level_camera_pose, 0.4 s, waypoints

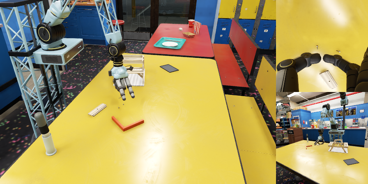R -122 669 1194, 2 100 -5, 49 -5 -87, 4, tips 0 -15 158, 30 122 159, 0 13 160, -30 124 157. Base. Camera 729, 0 49 87, 100 1 0
R470667548502600495549495413004t500500500i500500500m500500500r500500500 B500500500

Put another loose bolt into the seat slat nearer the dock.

R469668541509597477575478438004i500504496m500499500
